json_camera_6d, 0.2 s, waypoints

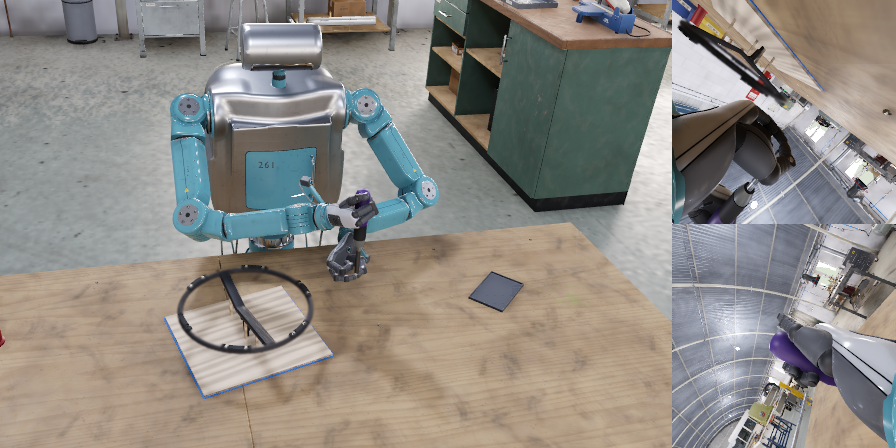R 109 -58 1563, 91 -42 0, 22 46 -86, 0, tips 67 95 78, 21 31 75, 5 28 63. L 51 126 1649, 48 41 -77, 87 -32 38, 0, tips 18 -41 106, 19 -54 108, 7 -45 63. Base. Camera 1093, 5 -85 -52
{"right": {"position": [0.109, -0.058, 1.563], "rotation": [-0.359, -0.780, -0.512, 0.218, 0.464, -0.859], "gripper": 0.000, "thumb": [0.067, 0.095, 0.078], "index": [0.021, 0.031, 0.075], "middle": [0.005, 0.028, 0.063]}, "left": {"position": [0.051, 0.126, 1.649], "rotation": [0.091, 0.854, 0.512, 0.870, -0.318, 0.376], "gripper": 0.000, "thumb": [0.018, -0.041, 0.106], "index": [0.019, -0.054, 0.108], "middle": [0.007, -0.045, 0.063]}, "base": [0.000, 0.000, 0.000]}

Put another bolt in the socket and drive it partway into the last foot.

{"right": {"position": [0.110, -0.051, 1.567], "rotation": [-0.355, -0.782, -0.512, 0.219, 0.464, -0.859], "gripper": 0.000, "thumb": [0.064, 0.095, 0.080], "index": [0.022, 0.031, 0.066], "middle": [0.006, 0.033, 0.057]}, "left": {"position": [0.051, 0.126, 1.649], "rotation": [0.092, 0.854, 0.512, 0.870, -0.318, 0.376], "gripper": 0.000, "thumb": [0.019, -0.045, 0.103], "index": [0.020, -0.051, 0.106], "middle": [0.007, -0.044, 0.064]}, "base": [0.000, 0.000, 0.000]}
